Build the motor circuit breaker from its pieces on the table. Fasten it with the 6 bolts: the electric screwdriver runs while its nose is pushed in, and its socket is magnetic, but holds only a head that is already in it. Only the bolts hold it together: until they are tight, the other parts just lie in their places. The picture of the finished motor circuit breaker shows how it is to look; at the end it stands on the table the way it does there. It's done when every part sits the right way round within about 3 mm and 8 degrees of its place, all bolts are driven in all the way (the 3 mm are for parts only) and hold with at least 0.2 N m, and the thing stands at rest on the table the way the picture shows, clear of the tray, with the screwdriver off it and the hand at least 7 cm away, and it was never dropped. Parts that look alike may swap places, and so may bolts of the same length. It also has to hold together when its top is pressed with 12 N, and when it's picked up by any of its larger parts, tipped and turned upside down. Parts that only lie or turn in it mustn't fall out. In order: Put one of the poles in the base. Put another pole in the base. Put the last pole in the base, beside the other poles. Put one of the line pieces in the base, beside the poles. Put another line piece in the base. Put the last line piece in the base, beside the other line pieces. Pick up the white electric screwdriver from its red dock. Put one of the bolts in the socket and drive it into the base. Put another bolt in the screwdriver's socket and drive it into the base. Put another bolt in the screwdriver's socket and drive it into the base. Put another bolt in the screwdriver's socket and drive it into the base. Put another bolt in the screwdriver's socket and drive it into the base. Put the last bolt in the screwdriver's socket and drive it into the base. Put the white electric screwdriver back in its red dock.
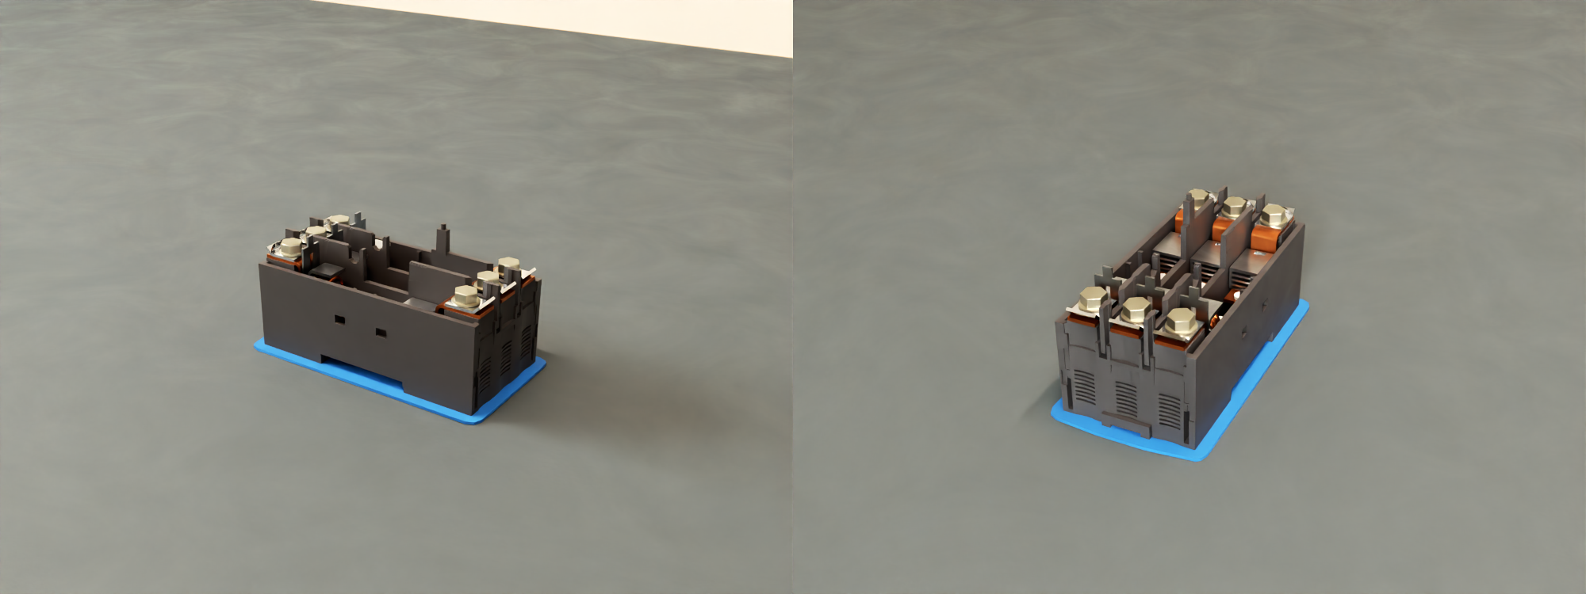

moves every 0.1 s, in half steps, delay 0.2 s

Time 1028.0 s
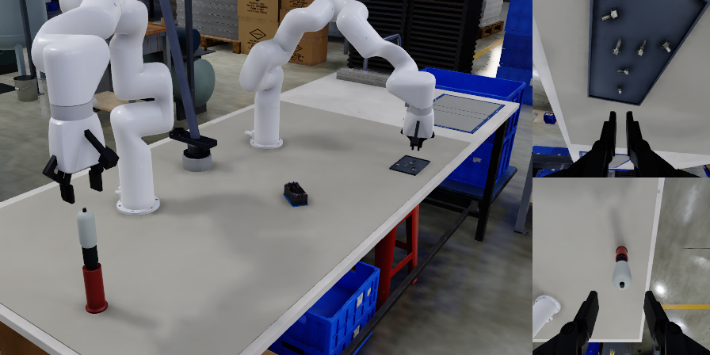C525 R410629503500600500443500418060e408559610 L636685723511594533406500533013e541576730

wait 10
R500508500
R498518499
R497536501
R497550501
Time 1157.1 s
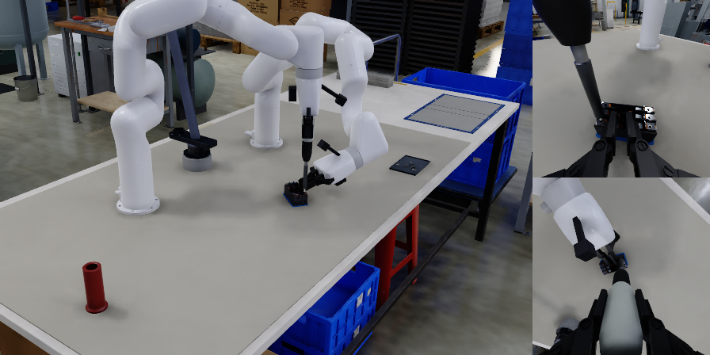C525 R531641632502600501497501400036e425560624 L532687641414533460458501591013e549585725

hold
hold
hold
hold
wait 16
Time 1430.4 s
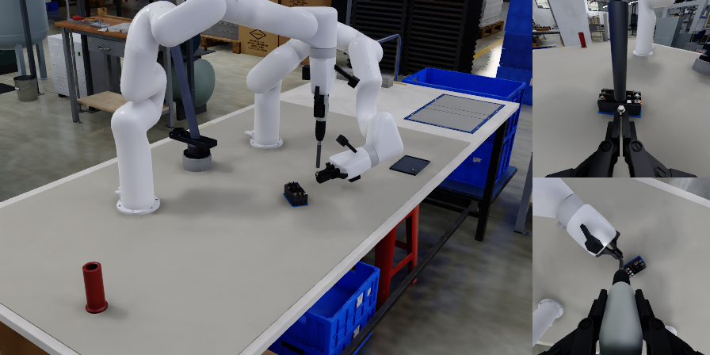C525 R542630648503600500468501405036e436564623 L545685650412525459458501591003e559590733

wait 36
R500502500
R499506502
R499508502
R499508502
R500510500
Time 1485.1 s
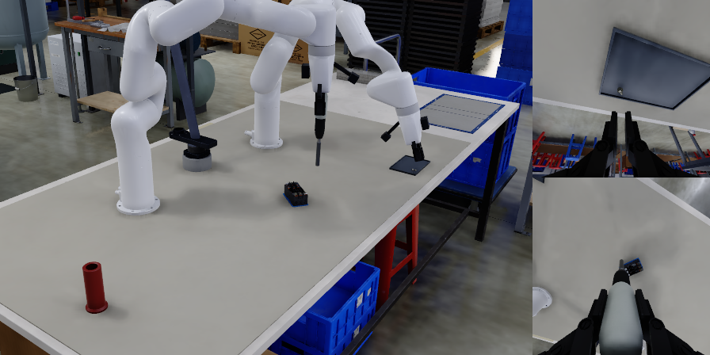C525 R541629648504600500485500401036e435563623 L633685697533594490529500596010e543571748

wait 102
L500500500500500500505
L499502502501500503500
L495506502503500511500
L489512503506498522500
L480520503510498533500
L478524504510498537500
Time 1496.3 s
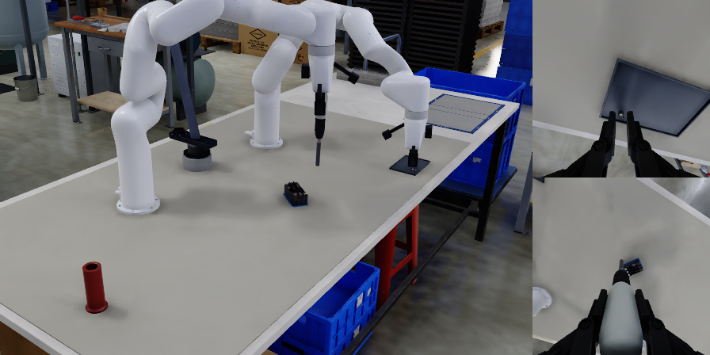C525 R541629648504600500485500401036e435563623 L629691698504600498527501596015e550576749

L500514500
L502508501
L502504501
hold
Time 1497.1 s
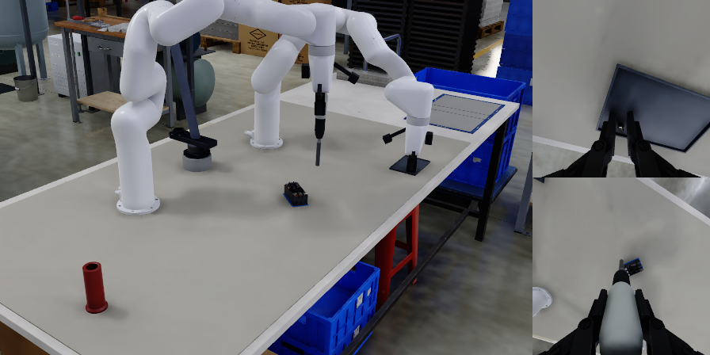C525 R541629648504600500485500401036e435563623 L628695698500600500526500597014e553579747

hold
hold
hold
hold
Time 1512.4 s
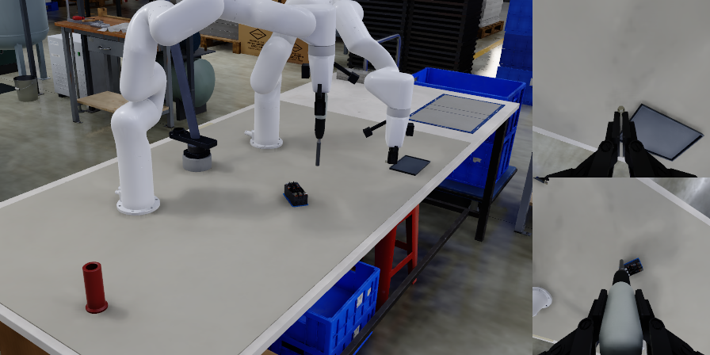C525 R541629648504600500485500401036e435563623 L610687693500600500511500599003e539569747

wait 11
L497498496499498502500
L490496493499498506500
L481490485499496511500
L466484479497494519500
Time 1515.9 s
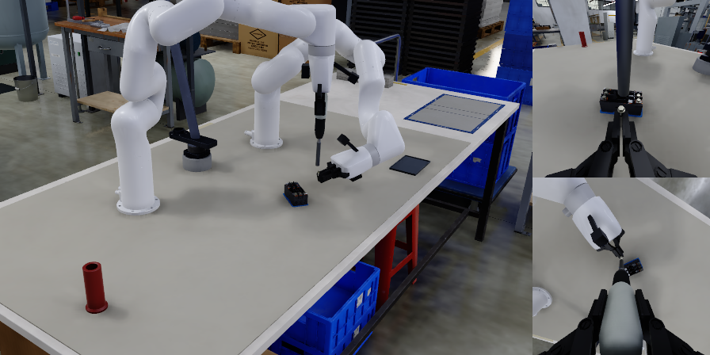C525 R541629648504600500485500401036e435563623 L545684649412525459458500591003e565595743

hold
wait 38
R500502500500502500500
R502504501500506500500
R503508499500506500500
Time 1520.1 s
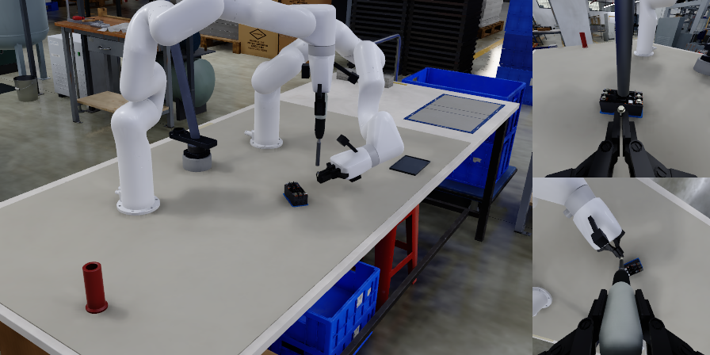C525 R541629648504600500485500401036e435563623 L545684649412525459458501591003e565595743

R501508498500508500500
R501510498500508500500
R502510501500508500500
R502510501500508500500
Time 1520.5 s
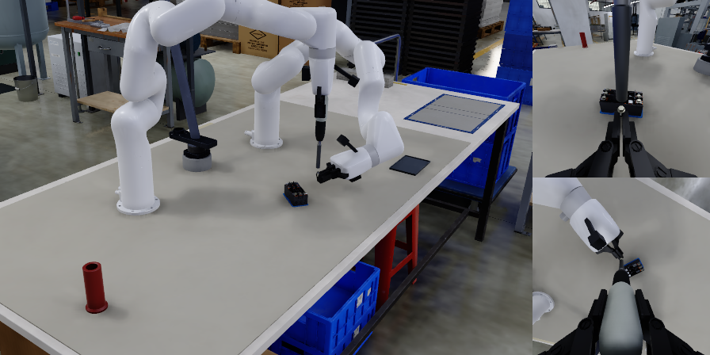C525 R542631647504600500479500402036e435563623 L545684649412525459458501591003e565595743

R502508501500506500500
R502504501500504500500
R500502500
R500502500
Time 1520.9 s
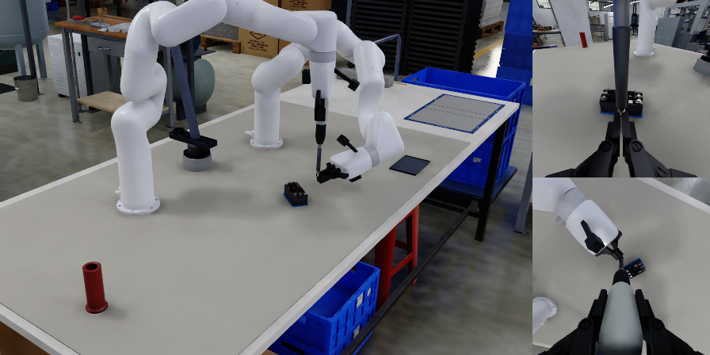C525 R542633647504600499474500403036e436564623 L545684649412525459458501591003e565595743

hold
R500500500
R500502500
R500502500 L500498500
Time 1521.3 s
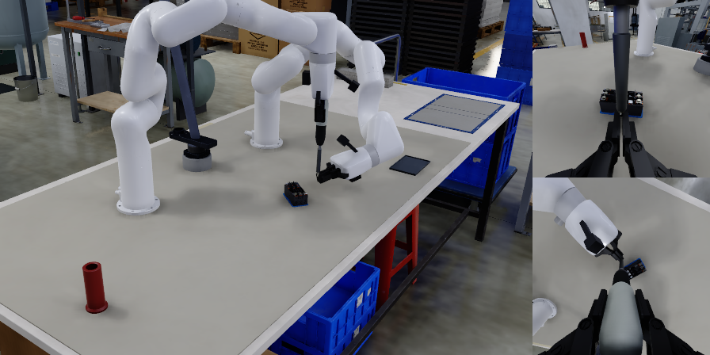C525 R542634647504600499474500403036e436564623 L545684649412525459458501591003e565595743

R500502500
hold
R500502500
R498504499
R500498500
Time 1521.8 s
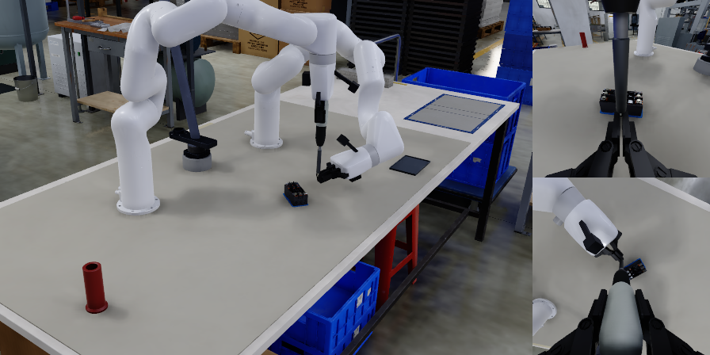C525 R542635647504600499474500403036e436564623 L545684649412525459458501591003e565595743

L500498500
hold
hold
hold
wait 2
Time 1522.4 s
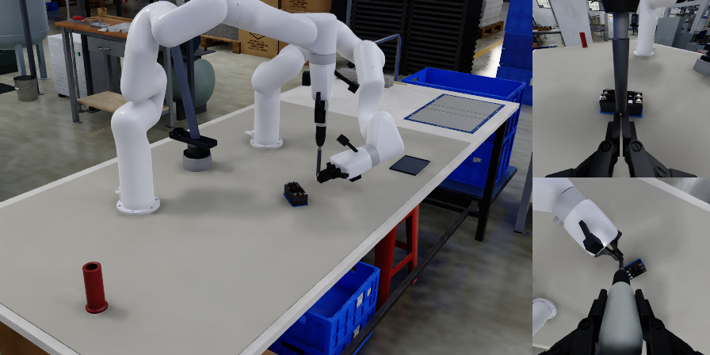C525 R542635647504600499474500403036e436564623 L545684649412525459458501591003e565595743

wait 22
L500500500500500500514
L500500500500500500507
hold
hold
R500496500
R498494499
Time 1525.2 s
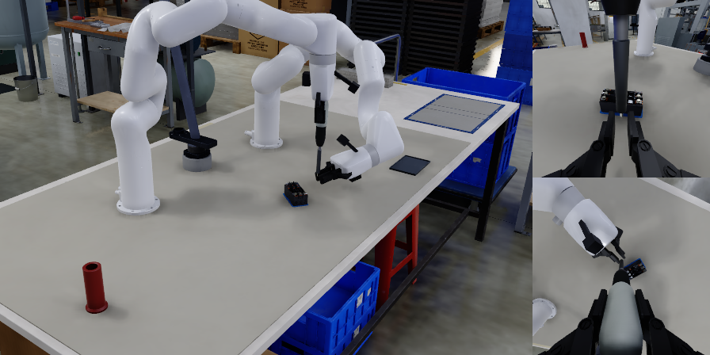C525 R542635647504600499474500403036e436564623 L545684649412525459458501591014e565595743

R496492500
R488488501
R476488503
R461488504
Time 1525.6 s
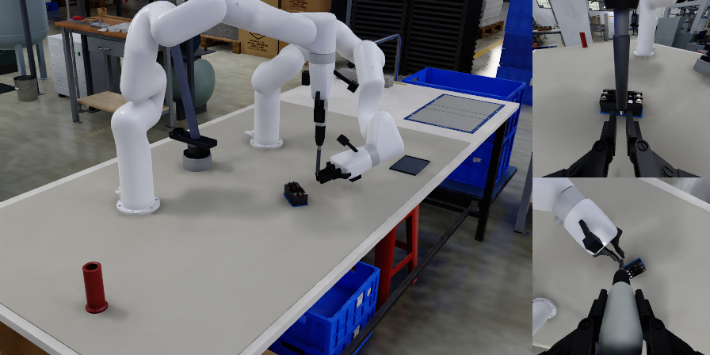C525 R542634647504600499474500403036e436564623 L545684649412525459458501591013e565595743

R449492506 L498500499
R443492505 L495500497
R440492506 L487498495501498498500
R443496505 L475498491502494496500
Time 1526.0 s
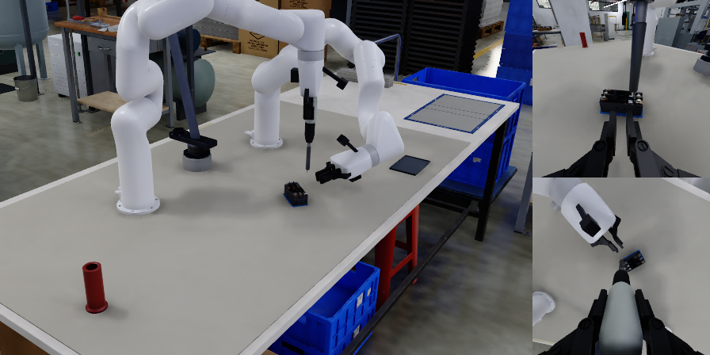C525 R533632648504600499474500403036e428561625 L545684649412525459458501591013e565595743

R448498504 L465498488502492496500
R462498502 L457496486502490496500
R471498503 L452494483503490495500
R485498503 L449490481503490495500
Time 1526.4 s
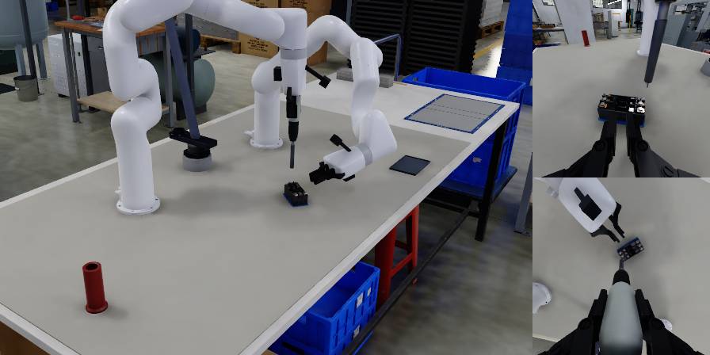C525 R521632649504600499474500403036e415559628 L539684647415527456454500589013e563592743

L450492484503488495500
R500500500 L452496483503488495500
R501502498 L458500484503490495500
R503510495 L470506488502492496500
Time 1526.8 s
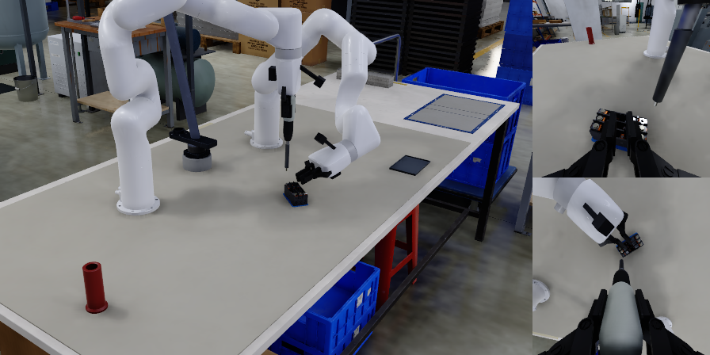C525 R518632650504600499474500403036e411558629 L528682643419531449447500585013e558586743

R505514491 L477510492
R504518488 L488512496501498498500
R503516490 L496510498
R502514492 L500508500
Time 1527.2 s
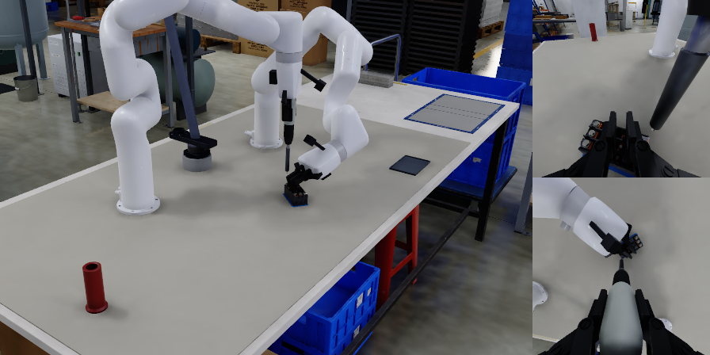C525 R519635649504600499474500403036e412558629 L522684641422533446443500582013e557584742

R503508495 L502506501
hold
R502498501
hold
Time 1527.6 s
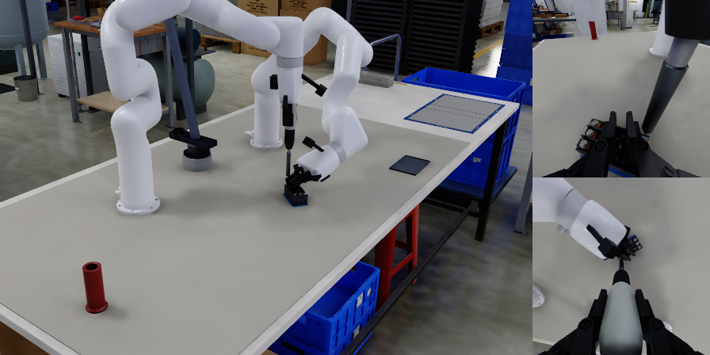C525 R519637647504600499474500403036e413558629 L522685640423534446443500582013e557585741

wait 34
R500500500
R500504500
R500506500
R500508500
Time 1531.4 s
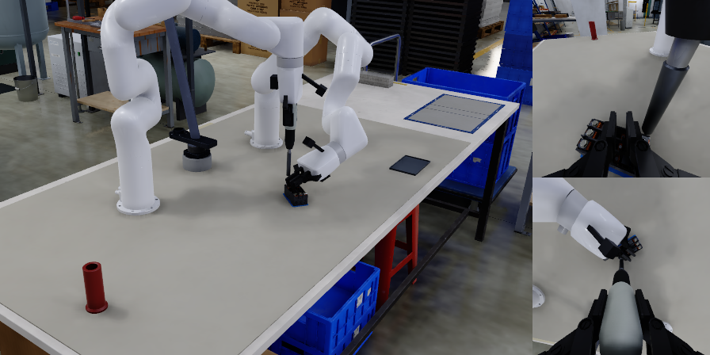C525 R519637647504600499474500403036e413558629 L522685640423533446443500582013e557585741

R500508500
R500512500
R500508500
R499508502
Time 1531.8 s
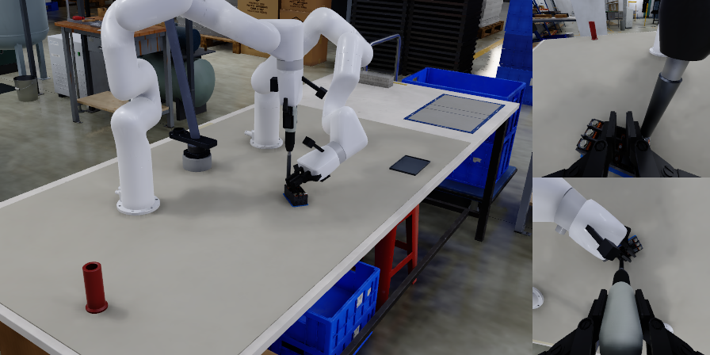C525 R519640647504600499474500403036e414558629 L522685640423533446443500582013e557585741

R501504503
R499504502
hold
R500500500
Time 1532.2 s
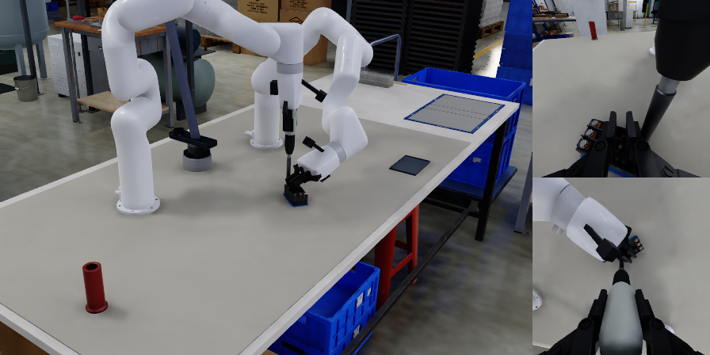C525 R519642647504600499474500403036e414558628 L522685640423533446443500582013e557585741

R501500498
R501502498
R501504498
R500502500
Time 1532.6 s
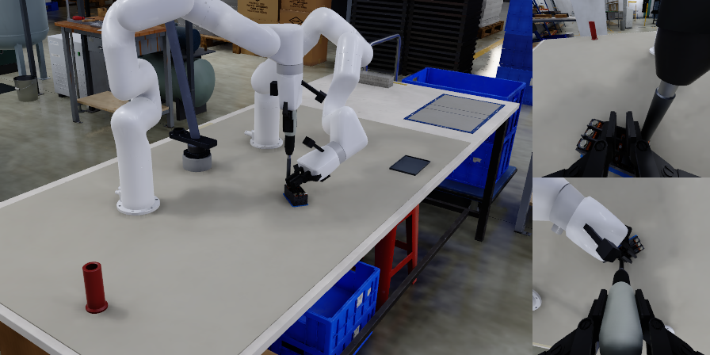C525 R519642647504600499474500403036e414558628 L522685640423533446443500582013e557585741

R498504499
R499504502
hold
R500498500 L500500500500500500500
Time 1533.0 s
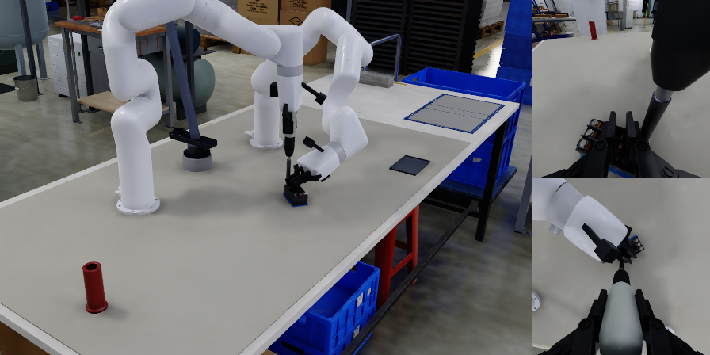C525 R519643647504600499474500403036e414558628 L522685640423533446443500582013e557585741

hold
hold
hold
hold
hold
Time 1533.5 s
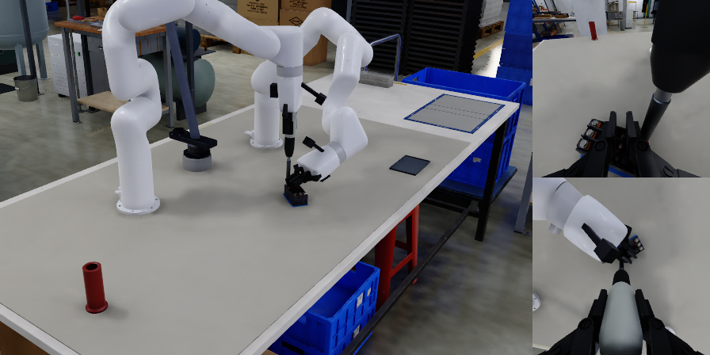C525 R519644647504600499474500403036e415558628 L522685640423533446443500582013e557585741

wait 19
R499498502
hold
R501498503
R501498503
hold
hold
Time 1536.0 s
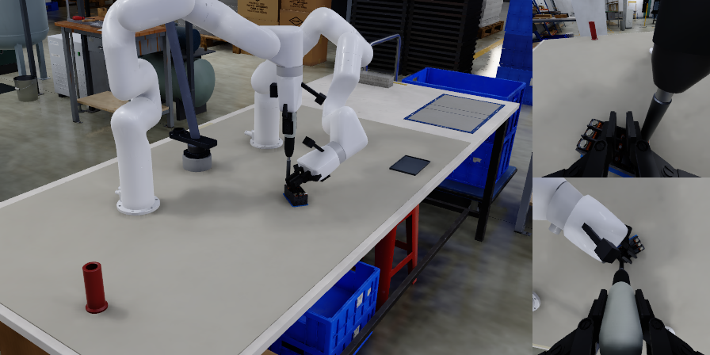C525 R519644647504600499474500403036e415558628 L522685640423533446443500582013e557585741

R501498498
R501500498
hold
hold
hold
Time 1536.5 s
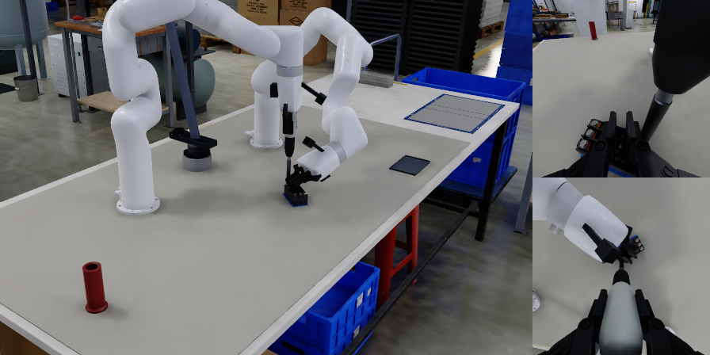C525 R519644648504600499474500403036e415558628 L522685640423533446443500582013e557585741

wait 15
R500500500
R500504500
R500508500
R500510500
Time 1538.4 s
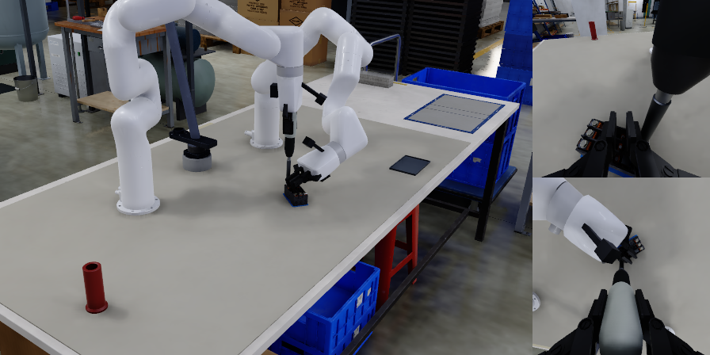C525 R520644647504600499474500403036e415558628 L522685640423533446443500582013e557585741

R500510500
R500510500
R500510500
R500510500
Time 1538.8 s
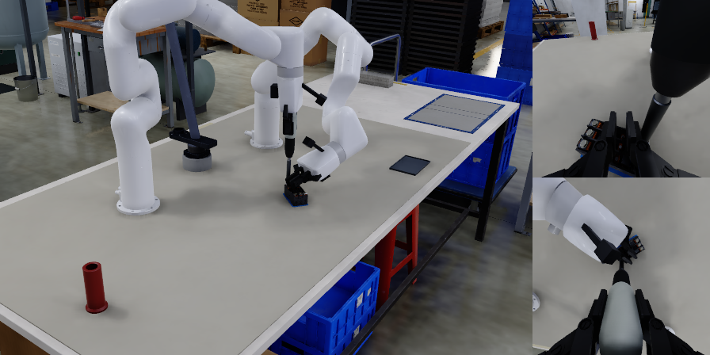C525 R520644647503600499474500403036e415559628 L522685640423533446443500582013e557585741

hold
R498510499
R498512499
hold
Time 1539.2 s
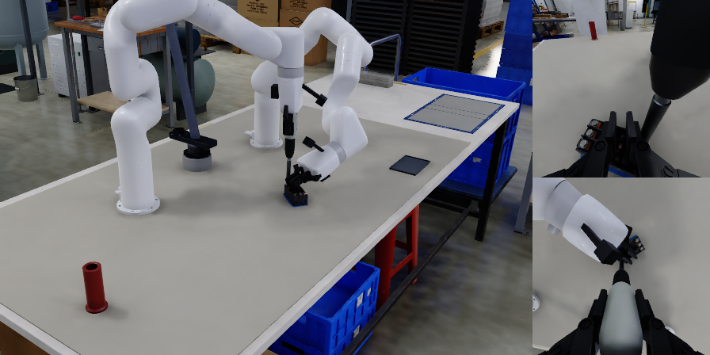C525 R520645648503600499474500403036e416559628 L522685640423533446443500582013e557585741

hold
hold
hold
hold
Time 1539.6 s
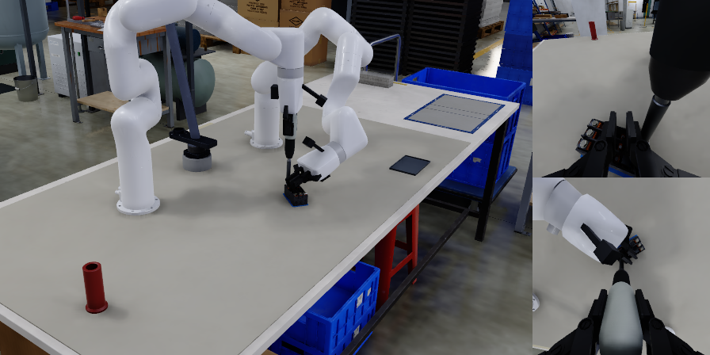C525 R520645647503600499474500403036e416559628 L522685640423533446443500582013e557585741

R500512500
hold
hold
hold
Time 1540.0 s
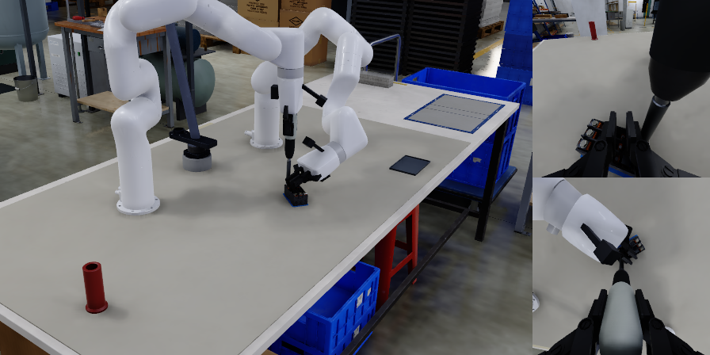C525 R520645647503600499474500403036e416559628 L522685640423533446443500582013e557585741

hold
R498510499
hold
hold
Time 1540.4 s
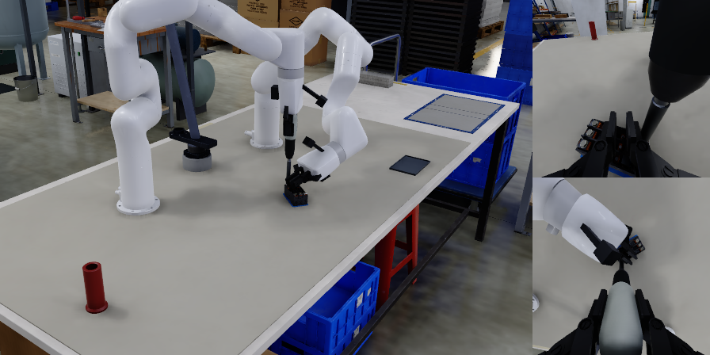C525 R520645648503600499474500403036e416559628 L522685640423533446443500582013e557585741

hold
R498512499
hold
hold
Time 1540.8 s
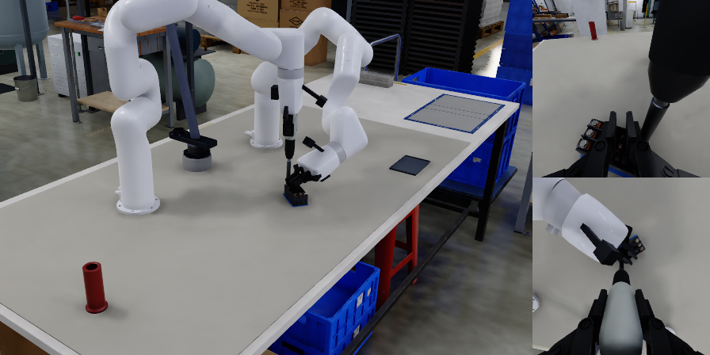C525 R520645647503600499474500403036e416559628 L522685640423533446443500582013e557585741

hold
hold
hold
hold
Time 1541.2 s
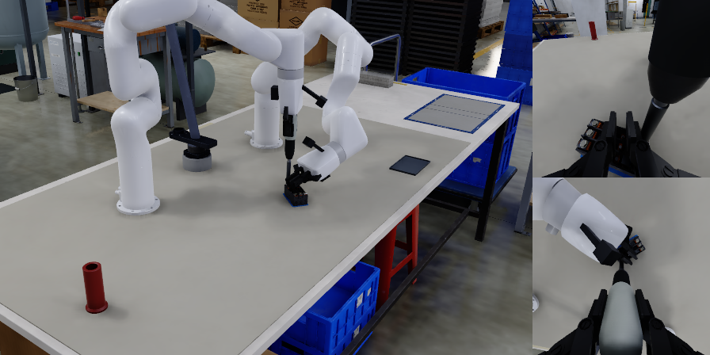C525 R520646647503600499474500403036e416559628 L522685640423533446443500582013e557585741

R500512500
hold
hold
hold
